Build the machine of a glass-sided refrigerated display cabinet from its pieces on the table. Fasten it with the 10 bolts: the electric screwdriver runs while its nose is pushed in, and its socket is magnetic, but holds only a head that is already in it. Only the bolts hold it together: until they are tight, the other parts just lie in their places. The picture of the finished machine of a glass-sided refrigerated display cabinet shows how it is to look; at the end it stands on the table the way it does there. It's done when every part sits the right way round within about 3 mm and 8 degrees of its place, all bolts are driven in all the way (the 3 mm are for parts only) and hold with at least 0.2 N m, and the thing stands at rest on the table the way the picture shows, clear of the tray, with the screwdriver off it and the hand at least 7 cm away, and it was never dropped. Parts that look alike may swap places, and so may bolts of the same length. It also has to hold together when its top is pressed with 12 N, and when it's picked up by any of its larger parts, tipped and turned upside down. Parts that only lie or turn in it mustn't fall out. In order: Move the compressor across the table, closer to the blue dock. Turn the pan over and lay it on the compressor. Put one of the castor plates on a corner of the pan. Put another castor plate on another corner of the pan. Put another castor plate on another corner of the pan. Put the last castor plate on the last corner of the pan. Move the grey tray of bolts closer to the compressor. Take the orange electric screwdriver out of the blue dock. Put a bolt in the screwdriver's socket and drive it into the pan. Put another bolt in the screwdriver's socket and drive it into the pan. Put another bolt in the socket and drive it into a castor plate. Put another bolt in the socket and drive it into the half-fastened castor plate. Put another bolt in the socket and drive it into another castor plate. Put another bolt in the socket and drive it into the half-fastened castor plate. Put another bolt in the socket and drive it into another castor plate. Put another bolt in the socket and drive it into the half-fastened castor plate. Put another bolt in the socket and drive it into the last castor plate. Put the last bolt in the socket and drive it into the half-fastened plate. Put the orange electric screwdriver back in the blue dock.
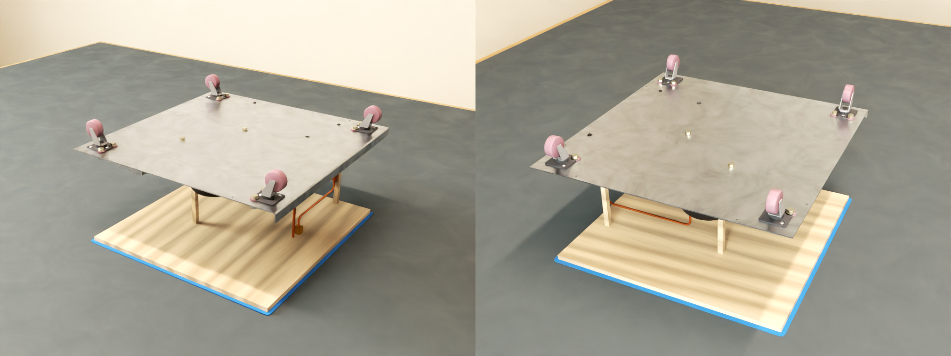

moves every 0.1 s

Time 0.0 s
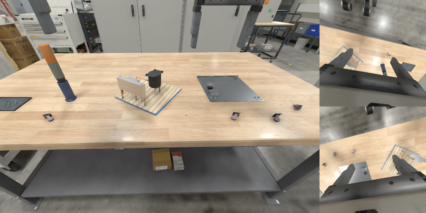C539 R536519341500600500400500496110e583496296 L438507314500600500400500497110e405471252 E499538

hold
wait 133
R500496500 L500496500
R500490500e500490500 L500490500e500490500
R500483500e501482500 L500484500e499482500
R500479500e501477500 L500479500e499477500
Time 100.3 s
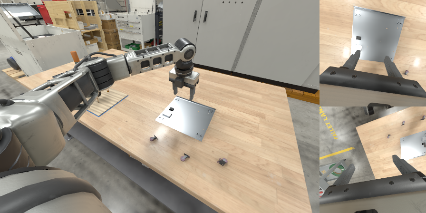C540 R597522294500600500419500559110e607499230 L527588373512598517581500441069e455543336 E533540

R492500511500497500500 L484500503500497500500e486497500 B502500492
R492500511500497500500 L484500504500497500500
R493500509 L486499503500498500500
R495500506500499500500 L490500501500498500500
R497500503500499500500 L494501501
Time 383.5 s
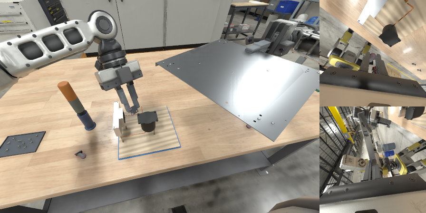C546 R560537334414501449501600500001e616534291 L483574319526590465577503564018e415532289 E488546

L483494511502481502500
L483494511502482502500e484493491
L483493512502482502500
L483494511502482502500
L483494511502482502500
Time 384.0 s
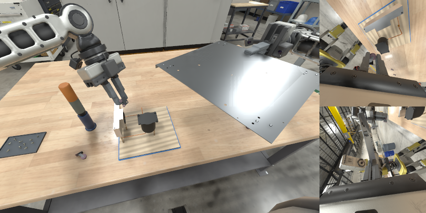C546 R559536332414501448501600500001e615532289 L472570322533592479549502587018e405528280 E488546

L482493512502482502500
L482494511502482502500
L484497510502484502500
L487501508501487502500
L492506505501491501500
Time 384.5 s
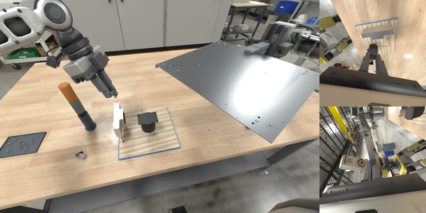C546 R559536332414501448501600500001e615532289 L463567328534594494516500599018e400526276 E488546

L496511502
L499510500500499500500e498501498
hold
L500500500
hold
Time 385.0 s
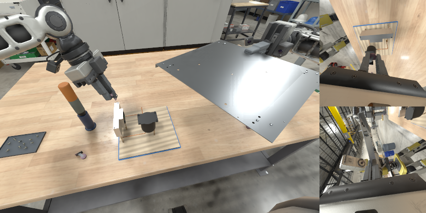C546 R557539333414501449501600500001e613535290 L460573331534594495513500599018e397529278 E488546

hold
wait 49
R498501500
R495505501498501501500
R490510503498503501500
R484517505499505501500
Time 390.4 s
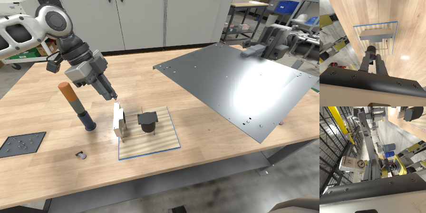C546 R556539332413500450501600500001e615533289 L462570329534594496513500599018e399527275 E488546

R480522506499506501500
R478526506498506501500
R477528507498507501500
R476528507499507501500
R475528507499507501500
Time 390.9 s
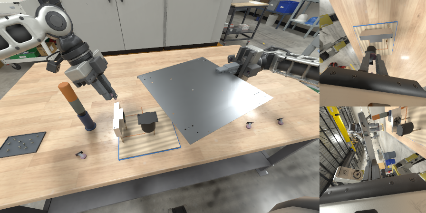C546 R544554336407501462501600500001e614538289 L462570329534594496513500599018e399527275 E488546

R475528507498507502500
R475529507498506502500
R476529508499506501500
R476529508499507501500e491510507
R476528508498507501500
